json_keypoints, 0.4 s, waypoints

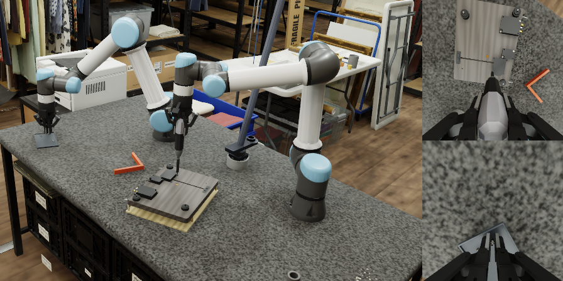R 522 -763 32, 1 -1 -100, -63 77 -2, 6. L 346 -37 267, 2 1 -100, 50 -87 1, 32. Camera 1482 1122 1032, -67 -59 -44, -69 72 9
{"right": {"points": [520.2, -761.4, 151.9, 529.9, -773.1, 32.1, 513.4, -752.9, 31.7]}, "left": {"points": [343.2, -37.5, 386.9, 358.9, -59.3, 267.1, 332.8, -14.1, 266.8]}}

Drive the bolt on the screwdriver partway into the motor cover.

{"right": {"points": [516.8, -762.5, 147.8, 525.0, -772.6, 27.9, 510.1, -754.3, 27.7]}, "left": {"points": [343.9, -37.7, 387.2, 356.5, -55.1, 267.3, 335.4, -18.5, 267.2]}}
